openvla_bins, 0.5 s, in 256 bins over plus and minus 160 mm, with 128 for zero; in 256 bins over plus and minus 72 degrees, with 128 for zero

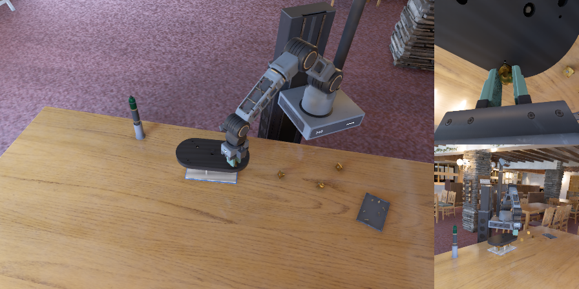R 67 61 1246, -1 68 74, 78 -45 43, 20. Base. Camera 1088, 1 -68 -73

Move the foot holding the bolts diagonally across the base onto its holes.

128 132 133 128 128 128 46 128 128 128
